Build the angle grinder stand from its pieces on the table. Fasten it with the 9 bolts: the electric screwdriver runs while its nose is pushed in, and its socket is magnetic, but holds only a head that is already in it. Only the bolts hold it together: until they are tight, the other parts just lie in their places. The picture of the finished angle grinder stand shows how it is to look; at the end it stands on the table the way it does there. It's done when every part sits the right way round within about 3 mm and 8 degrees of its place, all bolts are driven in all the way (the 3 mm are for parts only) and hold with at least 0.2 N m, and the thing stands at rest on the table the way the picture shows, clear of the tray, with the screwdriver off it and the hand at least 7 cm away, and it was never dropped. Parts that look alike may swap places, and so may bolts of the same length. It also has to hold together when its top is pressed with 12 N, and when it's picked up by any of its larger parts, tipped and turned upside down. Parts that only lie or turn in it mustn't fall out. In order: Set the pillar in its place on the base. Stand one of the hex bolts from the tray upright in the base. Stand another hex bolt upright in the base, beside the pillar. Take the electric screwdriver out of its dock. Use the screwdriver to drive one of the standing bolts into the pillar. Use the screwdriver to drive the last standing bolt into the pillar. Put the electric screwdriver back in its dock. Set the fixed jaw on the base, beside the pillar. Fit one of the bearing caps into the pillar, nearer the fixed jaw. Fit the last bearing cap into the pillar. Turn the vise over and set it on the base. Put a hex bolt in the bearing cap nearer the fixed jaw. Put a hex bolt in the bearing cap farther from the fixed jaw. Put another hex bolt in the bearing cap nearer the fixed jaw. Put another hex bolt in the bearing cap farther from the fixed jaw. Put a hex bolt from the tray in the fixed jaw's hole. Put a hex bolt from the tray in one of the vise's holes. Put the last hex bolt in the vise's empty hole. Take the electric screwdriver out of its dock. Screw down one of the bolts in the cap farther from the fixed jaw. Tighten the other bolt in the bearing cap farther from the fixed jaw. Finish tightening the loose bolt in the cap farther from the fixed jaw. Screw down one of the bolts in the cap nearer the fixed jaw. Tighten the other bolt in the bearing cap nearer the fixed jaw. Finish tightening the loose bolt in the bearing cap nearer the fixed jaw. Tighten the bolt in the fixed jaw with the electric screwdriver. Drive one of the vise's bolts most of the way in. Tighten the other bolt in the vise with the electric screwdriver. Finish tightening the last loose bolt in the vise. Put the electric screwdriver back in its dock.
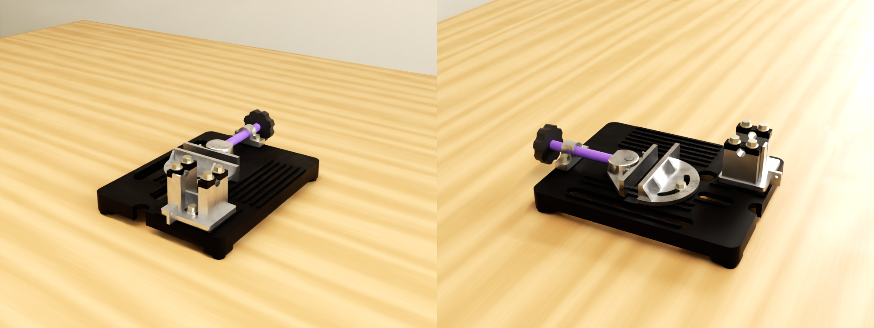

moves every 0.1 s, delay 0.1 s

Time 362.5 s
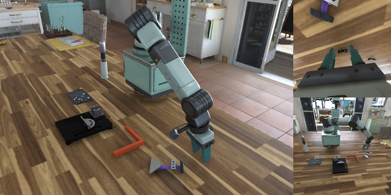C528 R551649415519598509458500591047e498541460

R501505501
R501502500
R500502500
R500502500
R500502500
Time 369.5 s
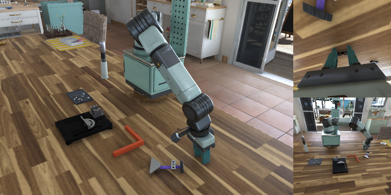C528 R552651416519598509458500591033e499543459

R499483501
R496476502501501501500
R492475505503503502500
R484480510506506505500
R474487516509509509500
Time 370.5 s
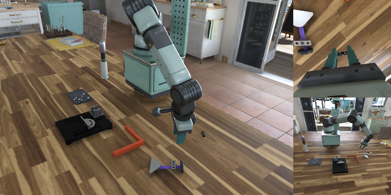C528 R528638430498595531488469594033e496529463

R448494529512515521500
R448493531512515522500
R448491531511515523500
R449491529510514523500
R449493529510513525500
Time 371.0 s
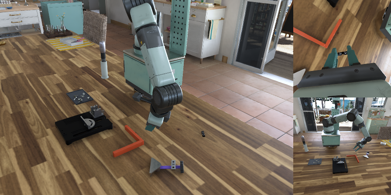C528 R499633448475579556533453582033e495525464

R449494530509512525500
R447494530508511526500
R449494527507510526500
R449493525507509527500
R449493523506507527500
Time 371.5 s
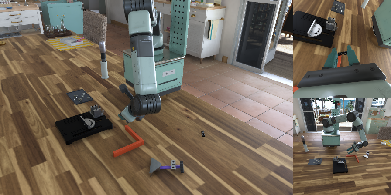C528 R473630463457554573567465565033e495529463

R449495523505507527500
R452495525504505527500
R457495526504504525500
R466497522503503520500
R477500515502502513500
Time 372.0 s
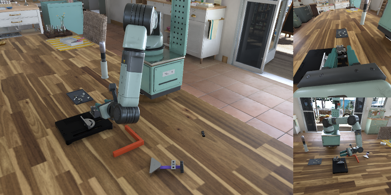C528 R450628476447525581583494556033e494539460

R487506508501500507500
R495512504501500503500
R499509501
R500504500
hold
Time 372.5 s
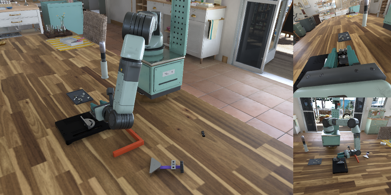C528 R446631479446520582583499555033e494544459

hold
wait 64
R502501502
R505502504
R506503505
R505503504
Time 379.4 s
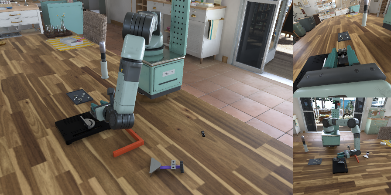C528 R447631479446521582583499555033e494544459

R503503502
R502504501
R501505501
R501505500
hold
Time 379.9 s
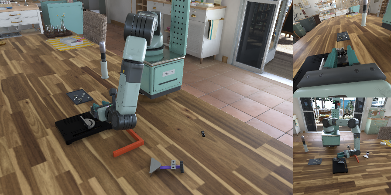C528 R449633480446520582583499556033e495545459

hold
hold
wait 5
R501502501
R502501501
hold
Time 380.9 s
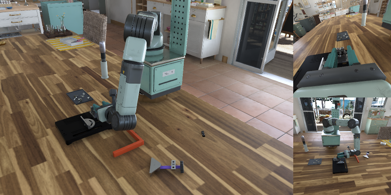C528 R449633480446520582583499555033e495545459

hold
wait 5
R501502501500501500514
R501502501500501500509
hold
hold
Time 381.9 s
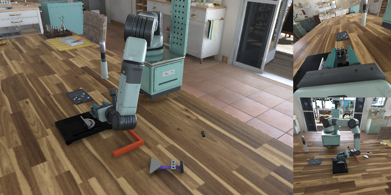C528 R449633481446520582583500555047e495546459

R500500500
hold
hold
hold
hold
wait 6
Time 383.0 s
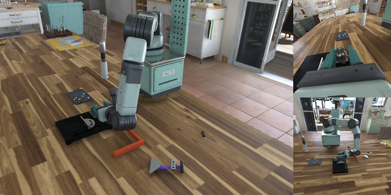C528 R449633481446520582584499555042e495546459

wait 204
R500499500
R500493500
R500486500500500500497
R499478499496501501507
R498474497491502502490
R497481494484504504495
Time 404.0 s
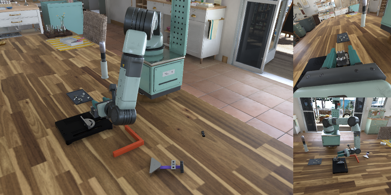C528 R448625480447525581584504554039e495536461

R496494492478506505490
R496502491474508505500
R497505491474509505489
R498505492474511505500
R499504493475512504495
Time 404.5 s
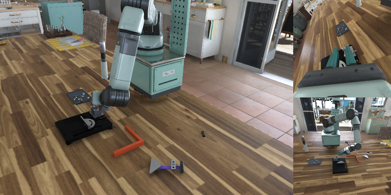C528 R447625476454553571589533533023e493521466

R500504495475513504500
R501504496475514503500
R502503496476515502500
R502502496476516501500
R502503497477517500500
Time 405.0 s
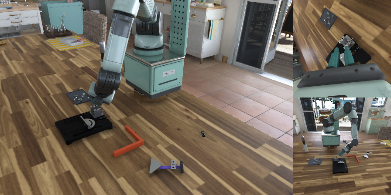C528 R447627473467579552589544491018e490508473

R502503498478517499503
R504503498479519498500
R505502499480520497500
R505502500480520496495
R506501501481520495500
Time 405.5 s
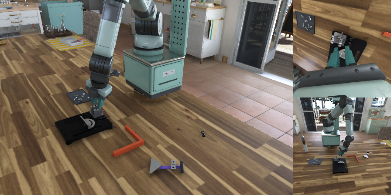C528 R449628472483595528579530447021e483499482

R506502502482521493500
R507502503482521492500
R506501503485517493500
R505500502489513495500
R503500501493508497500
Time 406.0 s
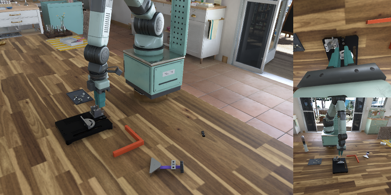C528 R452629473498600503559503419016e469493494

hold
hold
hold
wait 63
R501505500500500499500
R502514501
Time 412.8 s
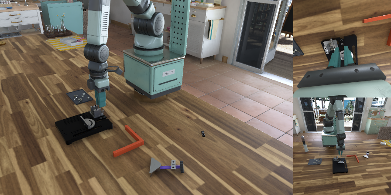C528 R453629473500600500556500417016e467493496

R502520501
R501521501
R500519500500501500500
R501518499
R501516499
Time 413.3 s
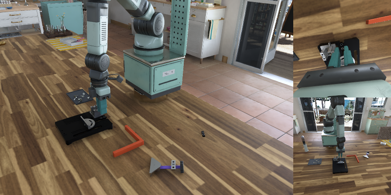C528 R453639474500600500556500417016e464500491

R500516500
R500513500
R500508500
R500504500
R499502500
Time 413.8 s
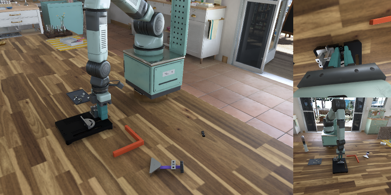C528 R453645474500600500556500417016e462506487

R499502500
R500502501
R500502501
hold
hold
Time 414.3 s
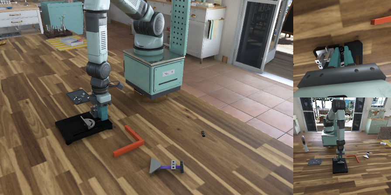C528 R453646474500600500556500417016e461507486

hold
hold
hold
hold
hold
R500500500500500500484
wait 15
R500499500
R500494500
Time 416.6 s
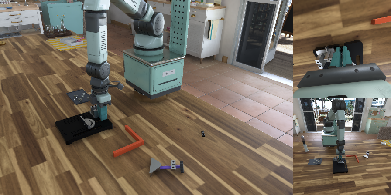C528 R453646474500600500556500417010e461507486

R500486501
R499476500
R498470500
R492472498
R486480496
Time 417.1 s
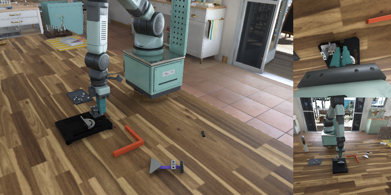C528 R453636474500600500556500417010e464499491

R485487498
R488491505
R493495511
R496498515
R499505512
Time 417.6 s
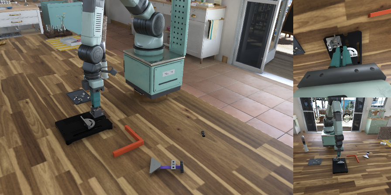C528 R447630477500600500556500417010e462494498

R499511506
R500510502
hold
hold
hold
hold
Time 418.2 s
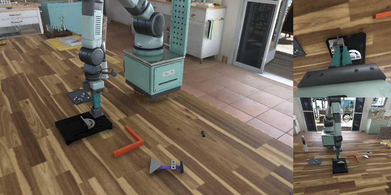C528 R447633479500600500556500417010e461496497

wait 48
R500502500
R500506500
R500508500
R500506500
R500504499
R500503499
